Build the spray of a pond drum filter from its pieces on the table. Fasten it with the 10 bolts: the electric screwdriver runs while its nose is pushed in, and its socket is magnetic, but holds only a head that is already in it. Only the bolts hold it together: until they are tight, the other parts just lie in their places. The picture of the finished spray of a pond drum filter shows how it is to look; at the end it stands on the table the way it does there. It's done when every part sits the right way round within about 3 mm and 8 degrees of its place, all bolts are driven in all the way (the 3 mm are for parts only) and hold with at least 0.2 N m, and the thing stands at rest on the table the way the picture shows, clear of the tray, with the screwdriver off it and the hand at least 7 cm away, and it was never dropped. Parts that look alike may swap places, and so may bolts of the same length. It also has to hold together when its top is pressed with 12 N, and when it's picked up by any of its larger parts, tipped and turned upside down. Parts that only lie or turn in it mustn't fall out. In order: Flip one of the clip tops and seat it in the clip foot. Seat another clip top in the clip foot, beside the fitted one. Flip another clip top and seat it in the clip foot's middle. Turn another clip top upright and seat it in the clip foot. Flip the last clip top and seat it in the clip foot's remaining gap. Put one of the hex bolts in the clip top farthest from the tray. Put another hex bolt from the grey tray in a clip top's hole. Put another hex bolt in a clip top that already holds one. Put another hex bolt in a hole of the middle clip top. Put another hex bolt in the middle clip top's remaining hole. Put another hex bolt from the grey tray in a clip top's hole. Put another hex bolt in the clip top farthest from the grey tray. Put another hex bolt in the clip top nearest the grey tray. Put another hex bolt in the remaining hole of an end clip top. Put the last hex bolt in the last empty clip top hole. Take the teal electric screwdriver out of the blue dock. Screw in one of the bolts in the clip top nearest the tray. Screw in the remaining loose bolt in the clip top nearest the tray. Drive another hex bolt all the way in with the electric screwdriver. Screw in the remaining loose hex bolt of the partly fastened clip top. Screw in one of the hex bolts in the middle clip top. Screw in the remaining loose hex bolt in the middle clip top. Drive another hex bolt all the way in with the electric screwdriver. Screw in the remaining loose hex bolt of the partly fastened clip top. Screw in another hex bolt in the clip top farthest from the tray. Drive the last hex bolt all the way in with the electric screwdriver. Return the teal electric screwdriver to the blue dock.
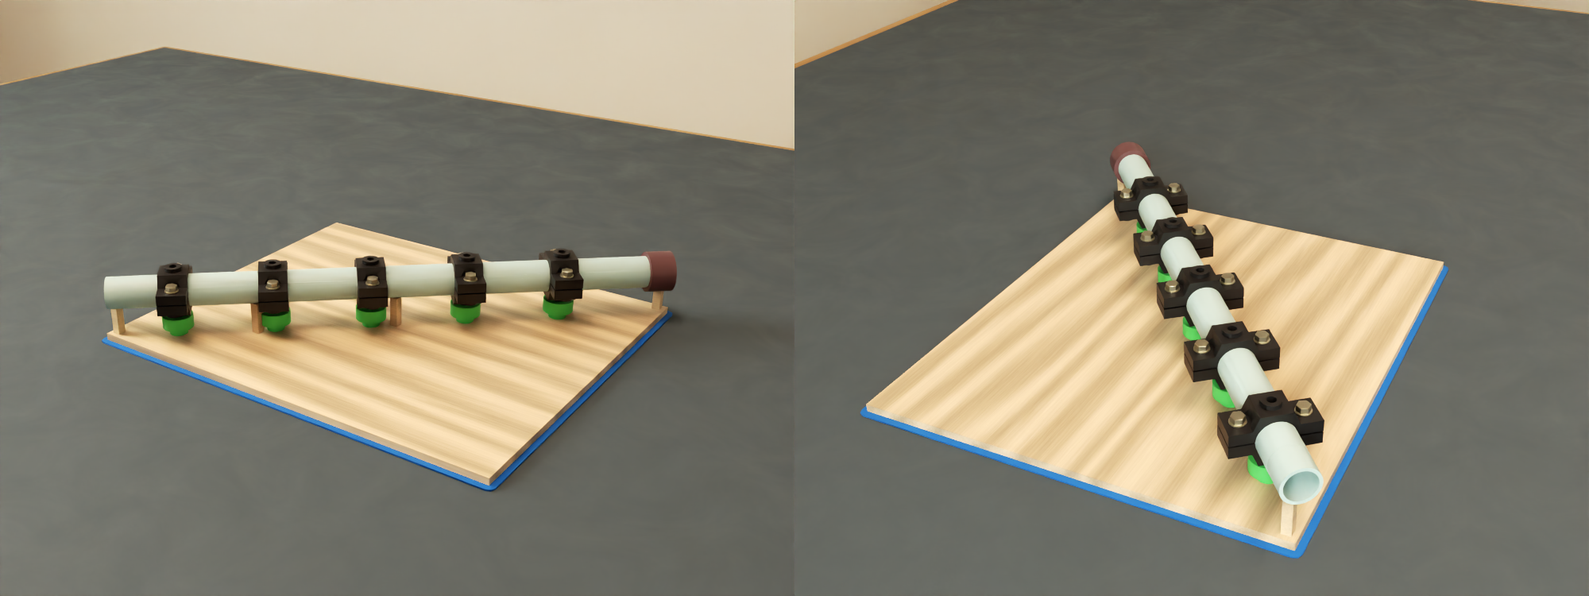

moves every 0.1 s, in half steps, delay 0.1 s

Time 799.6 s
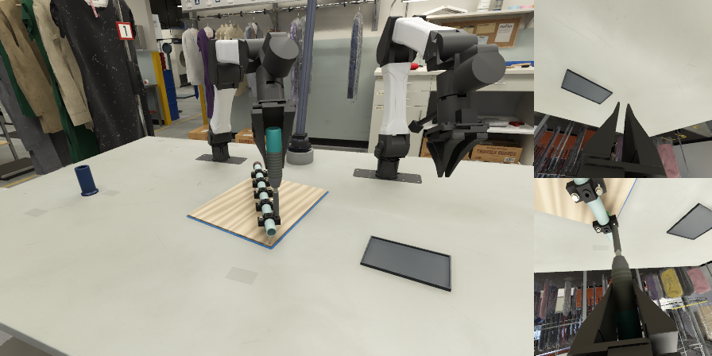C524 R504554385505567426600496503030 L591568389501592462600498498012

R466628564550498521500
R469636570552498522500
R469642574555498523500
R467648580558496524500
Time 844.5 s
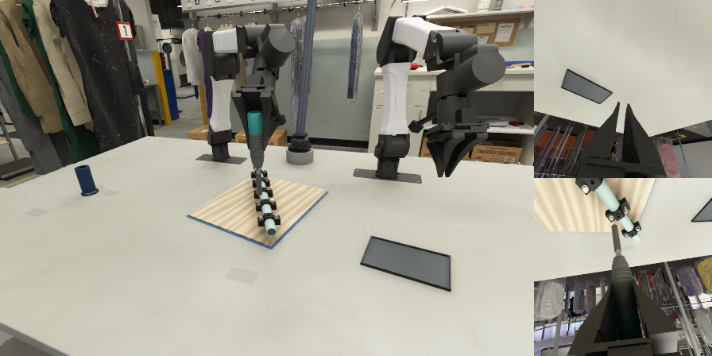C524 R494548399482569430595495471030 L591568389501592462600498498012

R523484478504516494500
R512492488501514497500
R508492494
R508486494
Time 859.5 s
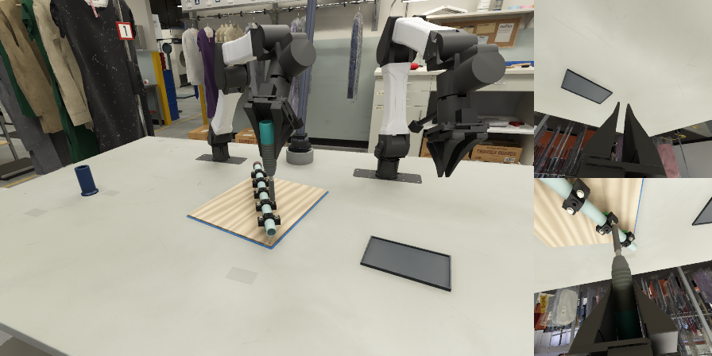C524 R501552397477575439591495459030 L591568389501592462600498498012

hold
hold
hold
hold
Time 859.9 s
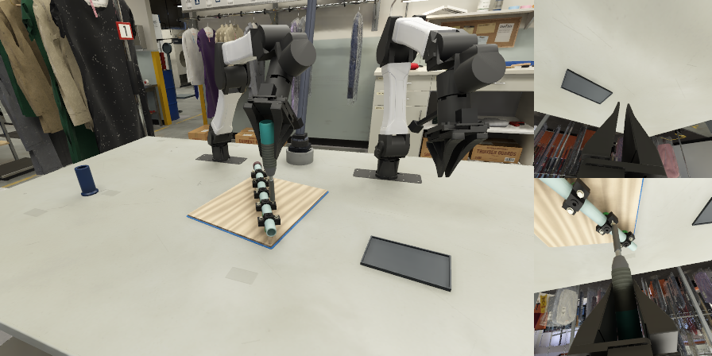C524 R501552397477575439591495459030 L591568389501592462600498498012

hold
hold
hold
hold
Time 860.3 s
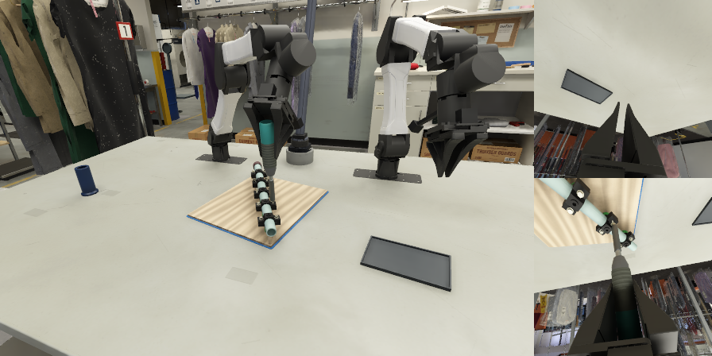C524 R501552397477575439591495459030 L591568389501592462600498498012

hold
hold
hold
hold
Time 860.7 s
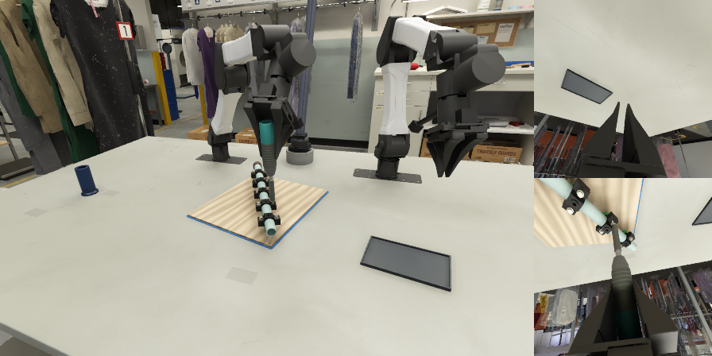C524 R501552397477575439591495459030 L591568389501592462600498498012

R498474492
R498468490
R497462488
R491458485491502500500
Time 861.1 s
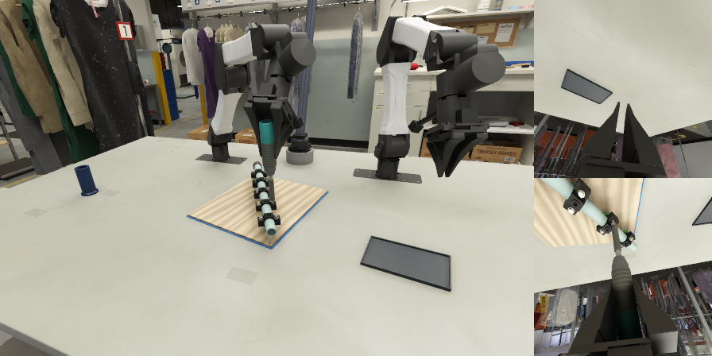C524 R501552397476576439591495459030 L591568389501592462600498498012

R489460485489502501500
R500470491
R508476494490502498500
R505478491
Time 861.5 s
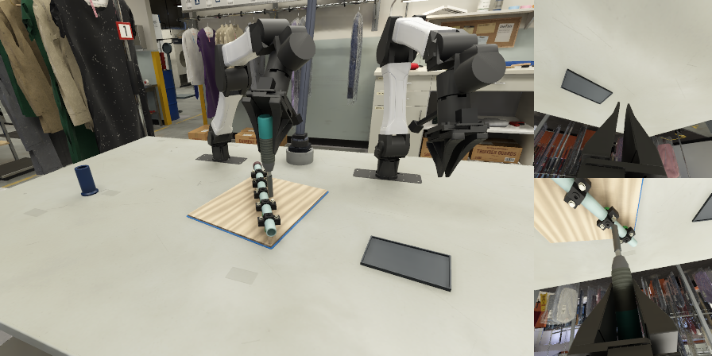C524 R501550397476575439591496459030 L591568389501592462600498498012

hold
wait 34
R503476492
R506478493
R506480493
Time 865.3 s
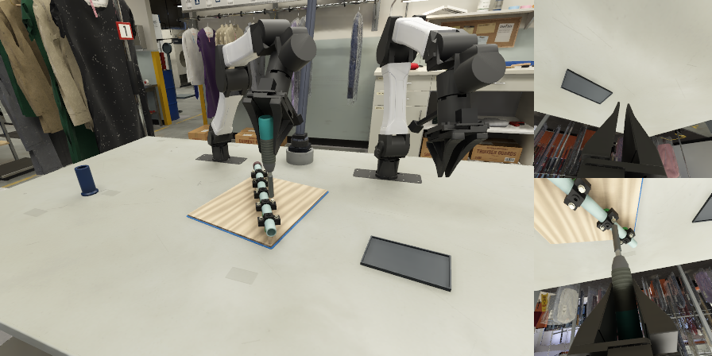C524 R501550397476575439591496459030 L592568389501592462600498498012

R504480494
R500480491
R500478491
R503474492
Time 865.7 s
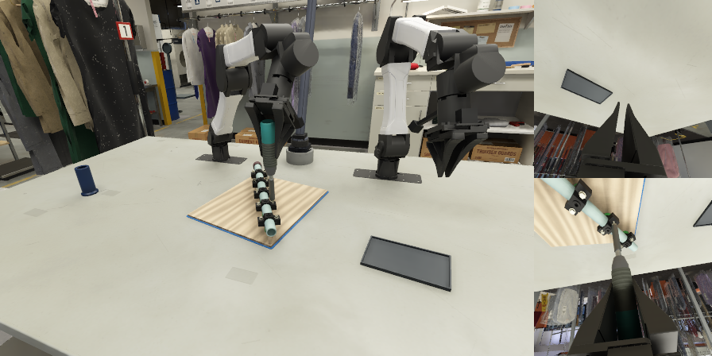C524 R502552397476576440591496459030 L592568389501592462600498498012

R498474492
R498478490
R502478490
R505474491
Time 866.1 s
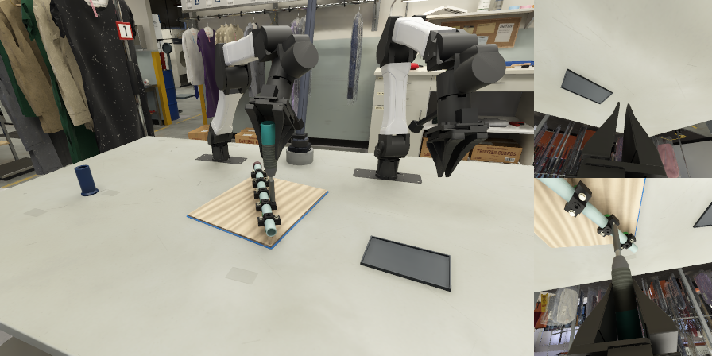C524 R502553397476576439591496459030 L592568389501592462600498498012

hold
hold
hold
hold
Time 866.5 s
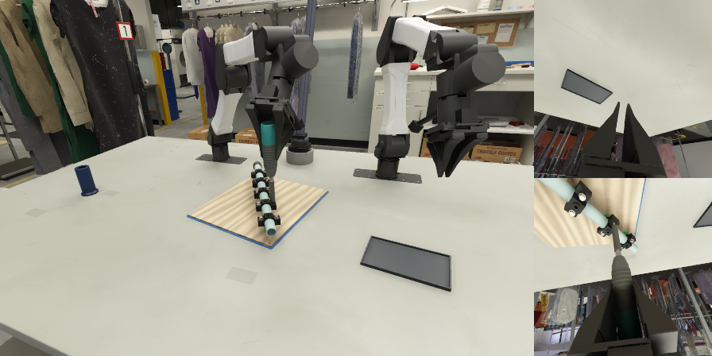C524 R502553398476575439591496459030 L591568389501592462600498498012

hold
hold
hold
hold
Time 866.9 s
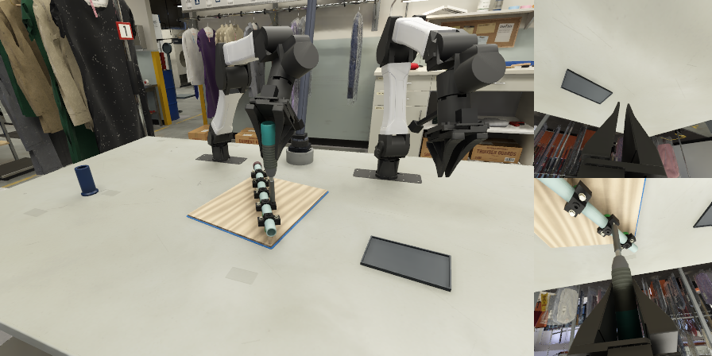C524 R502553398475575439591496459030 L591568389501592462600498498012

hold
hold
hold
hold
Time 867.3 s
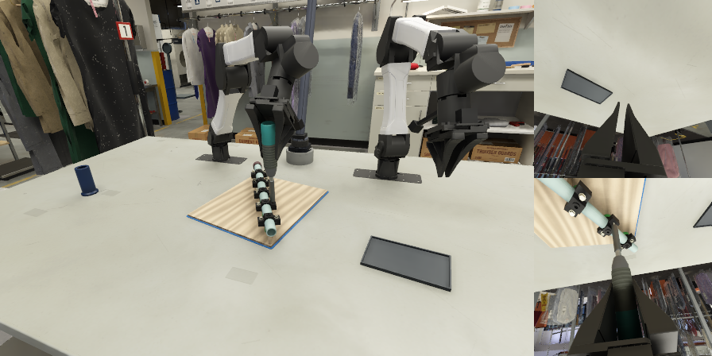C524 R502553398475575439591496459030 L591568389501592462600498498012

hold
hold
hold
hold
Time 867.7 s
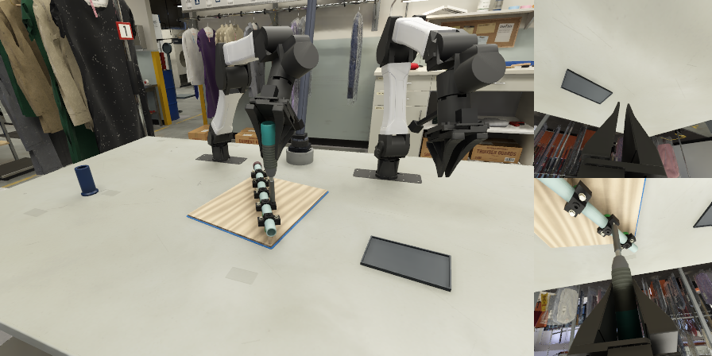C524 R502553398475575439591496459030 L591568389501592462600498498012

hold
hold
hold
hold
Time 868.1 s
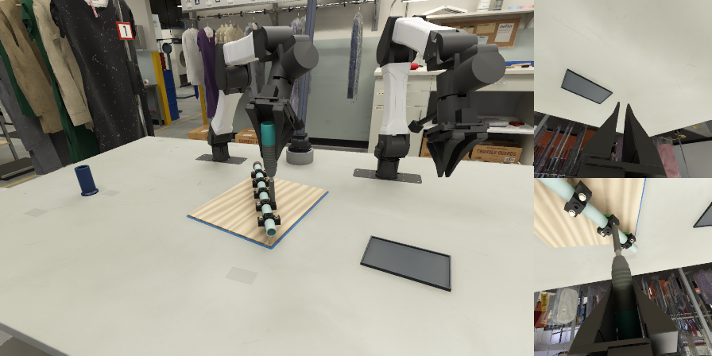C524 R502553398475575439591496459030 L591568389501592462600498498012

hold
hold
hold
hold
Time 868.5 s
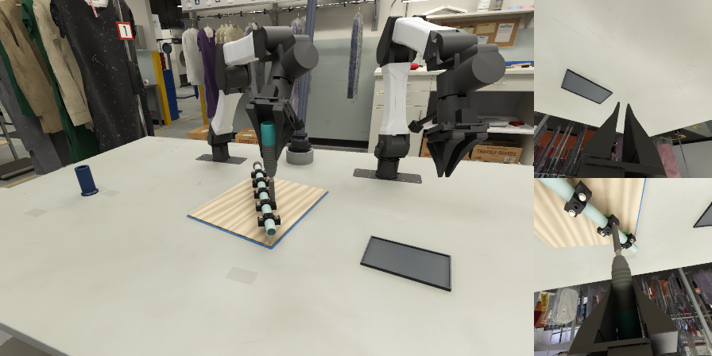C524 R502553398475575439591496459030 L591568389501592462600498498012

hold
hold
hold
hold
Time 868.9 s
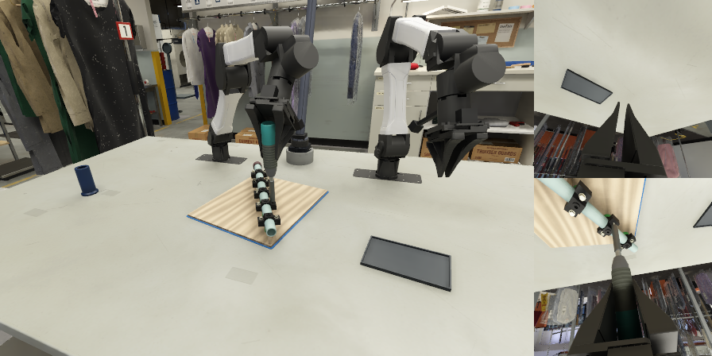C524 R502553398475575439591496459030 L591568389501592462600498498012

R503472492486502498500
R505470496481502498500
R503470496479504499500
R501470497479504499500
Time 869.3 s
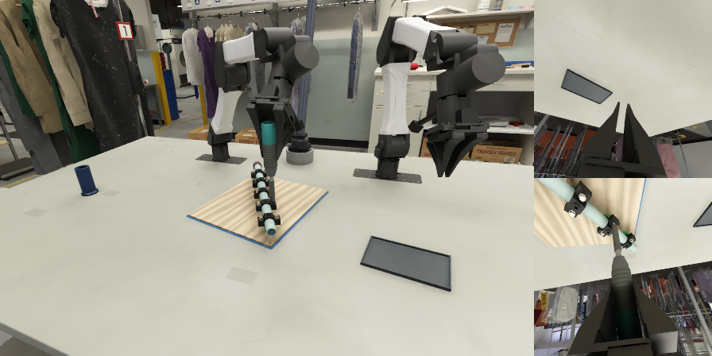C524 R502553398475574438591496459030 L591568389501592462600498498012

R501470497479504499500
R501470497480504496500
R500470496481504498500
R502470495481502498500
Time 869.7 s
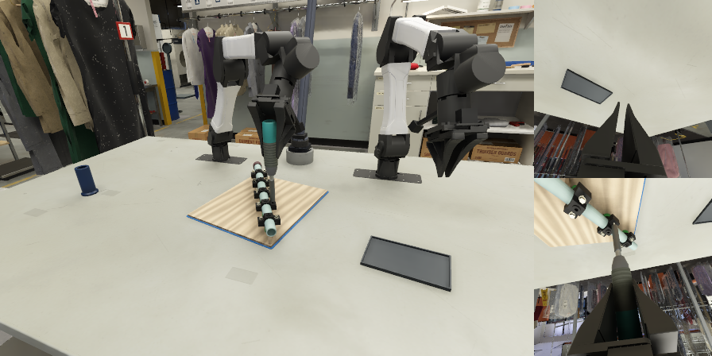C524 R502553400474570433591494459030 L591568389501592462600498498012

hold
hold
hold
hold
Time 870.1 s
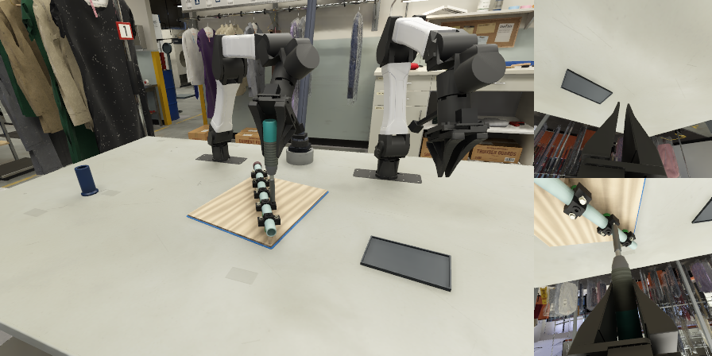C524 R502553401474568432591494459030 L591568389501592462600498498012

hold
hold
hold
hold
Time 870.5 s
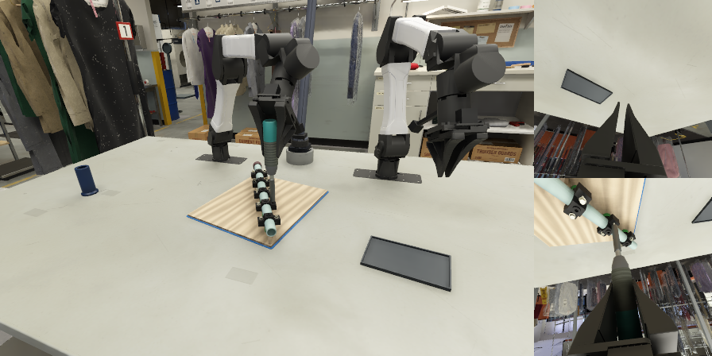C524 R502553401474568432591494459030 L591568389501592462600498498012

hold
hold
hold
hold
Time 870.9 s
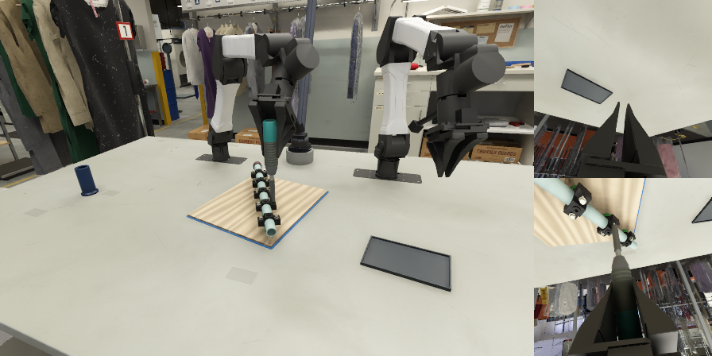C524 R502553401474568432591494459030 L591568389501592462600498498012

hold
hold
hold
hold
hold
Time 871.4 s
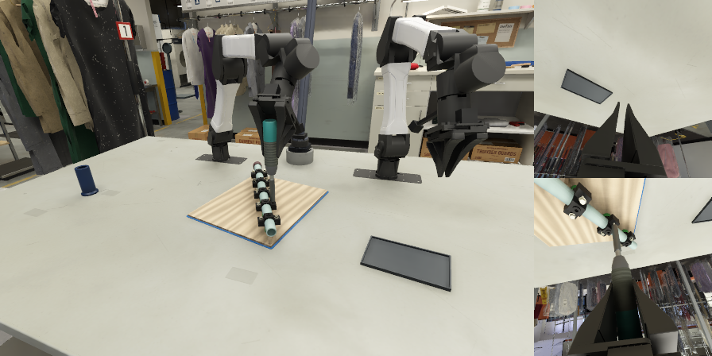C524 R502553401474568432591494459030 L591568389501592462600498498012

hold
hold
hold
hold
hold
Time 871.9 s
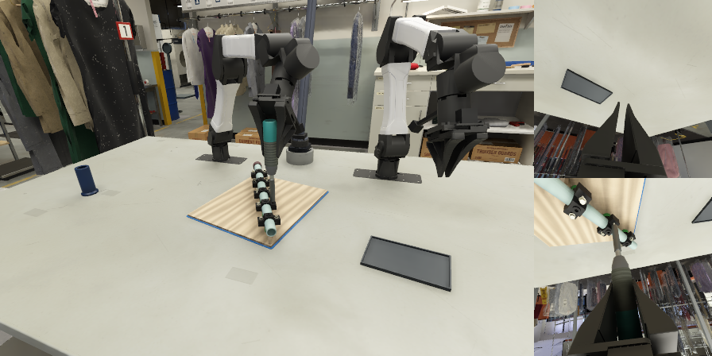C524 R502553401474568432591494459030 L591568389501592462600498498012

hold
hold
hold
hold
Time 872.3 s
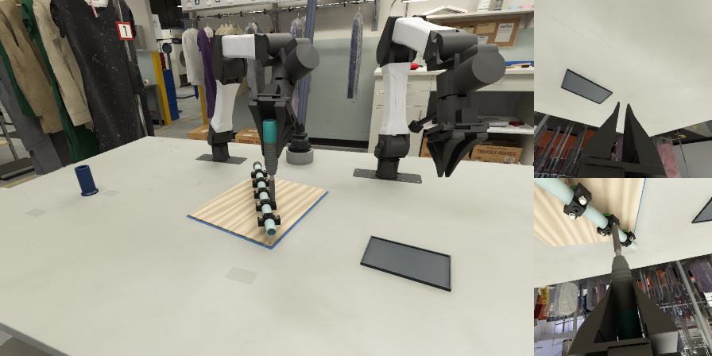C524 R502553401474568432591494459030 L591568389501592462600498498012

hold
hold
hold
hold
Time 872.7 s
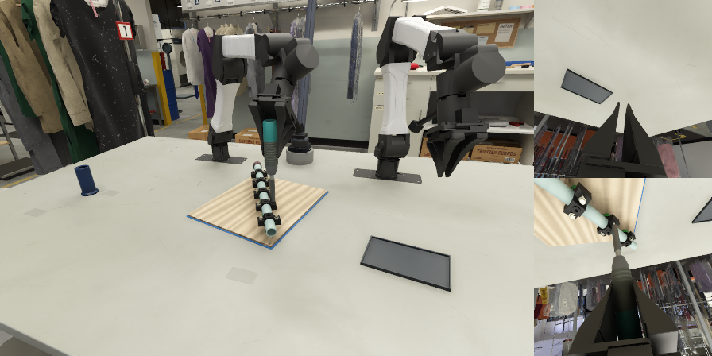C524 R502553401474568432591494459030 L591568389501592462600498498012

hold
R499474489489502496500
R497482493494502496500
R500494500499500498500
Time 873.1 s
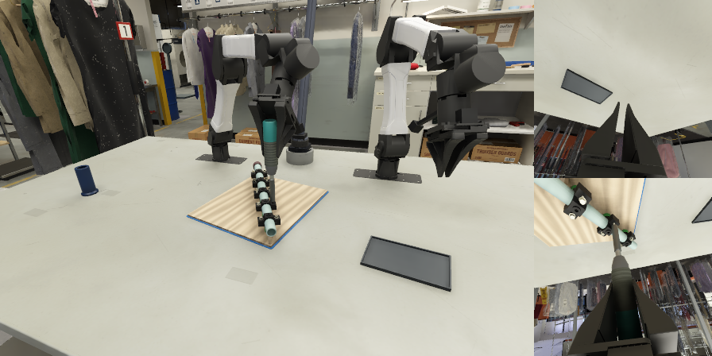C524 R502553401474569432591494459030 L591568389501592462600498498012

R499510507505498502500
R496528515512498503500
R491550524520498506500
R492568535527496510500
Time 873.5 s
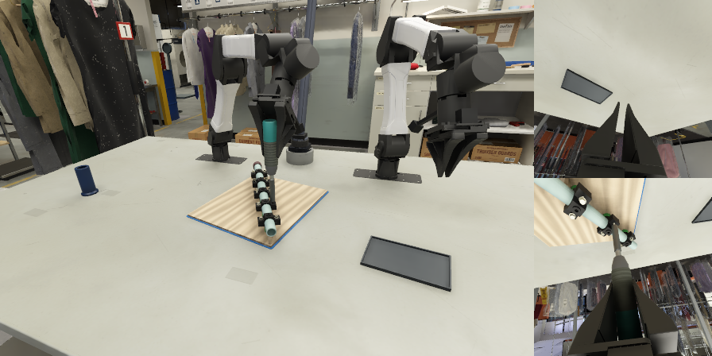C524 R502554401474569433591494459030 L591568389501592462600498498012

R485586543535494512500
R481594549540494514500
R486596555543494515500
R483602559543494515500
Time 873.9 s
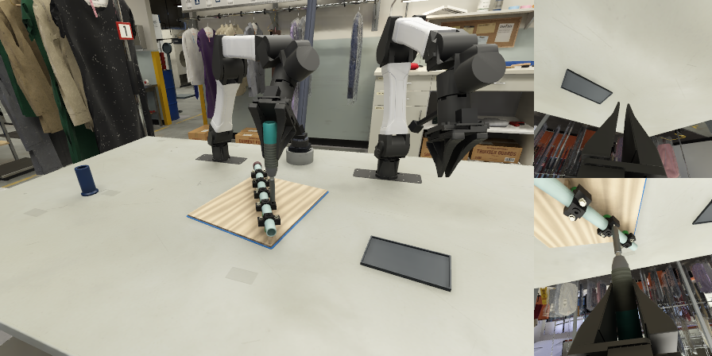C524 R503555401474570433591495460030 L592568389501592462600498498012

R479608559545494516500
R479614563551494518500
R480618567553492519500
R479622569553492519500
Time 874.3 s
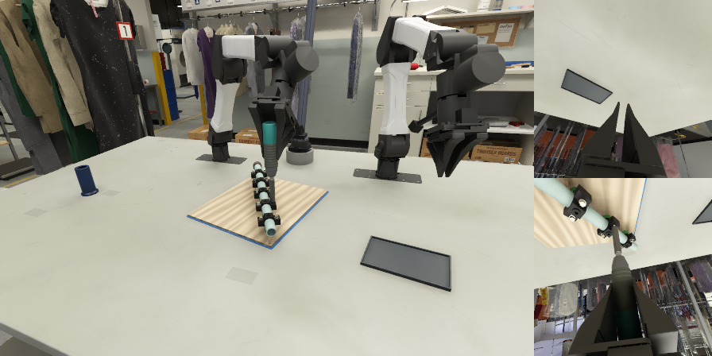C524 R502555401474570433591495459030 L591568389501592462600498498012

R479626574556492520500
R478630576559492521500
R474632576
R474632576
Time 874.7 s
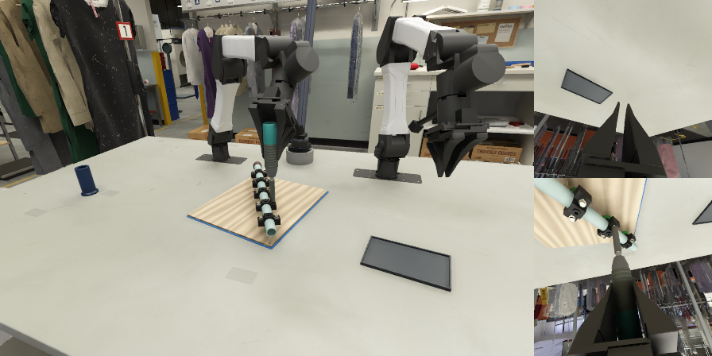C524 R503556402475570433592495460030 L591568389501592462600498498012

hold
R475634578
hold
hold
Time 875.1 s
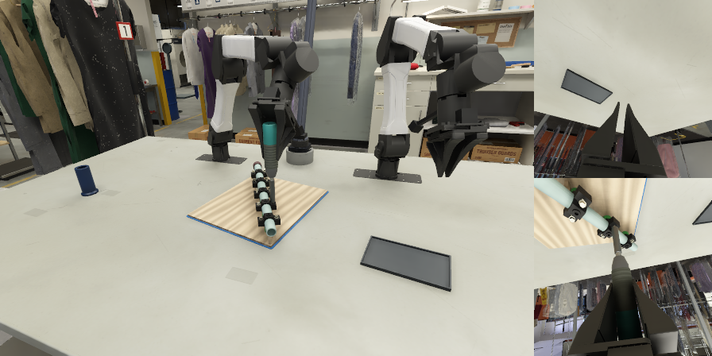C524 R503556402475570433591494460030 L591568389501592462600498498012

R475634578
hold
hold
hold
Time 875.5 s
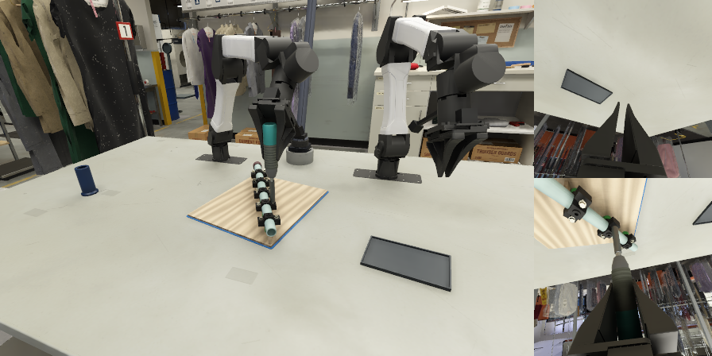C524 R503556402475570433591494460030 L591568389501592462600498498012

hold
R475634578
hold
hold
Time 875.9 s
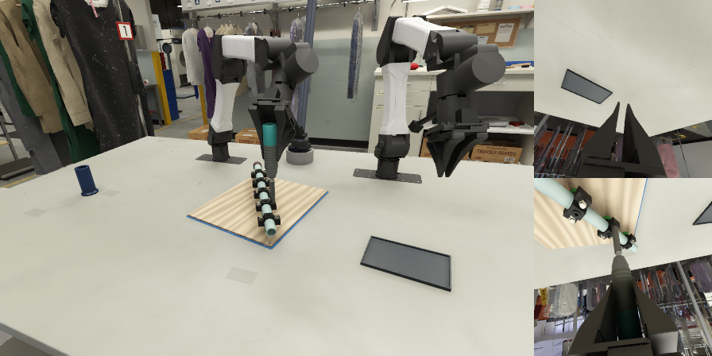C524 R502556401475570433591494460030 L591568389501592462600498498012

hold
hold
hold
hold
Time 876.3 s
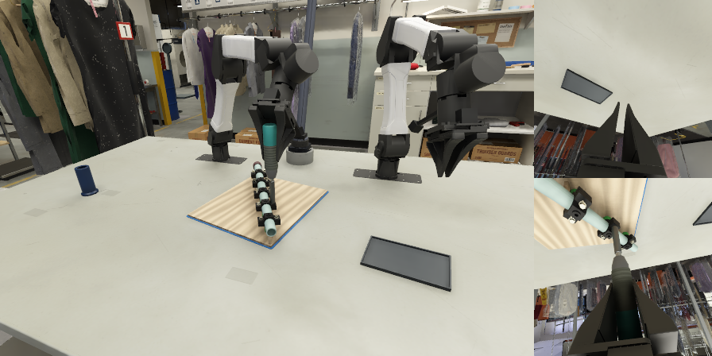C524 R502557402475570433591495460030 L591568389501592462600498498012

hold
hold
hold
hold
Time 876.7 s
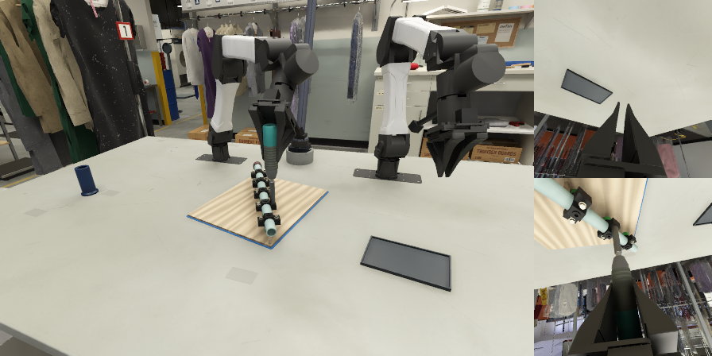C524 R502557402475570433591495460030 L591568389501592462600498498012

hold
hold
hold
hold
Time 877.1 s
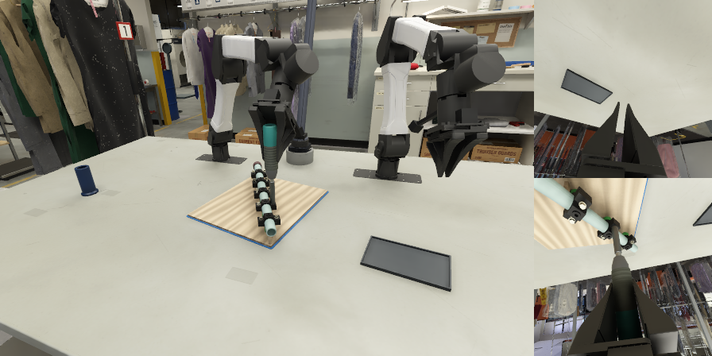C524 R502557401475570433591495460030 L591568389501592462600498498012

hold
hold
hold
hold
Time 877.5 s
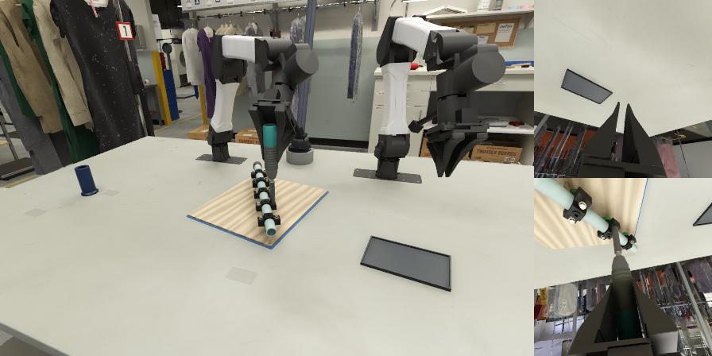C524 R502557401475570433591495460030 L591568389501592462600498498012

hold
R479612567552494517500
R484586550540496514500
R489560534527496511500
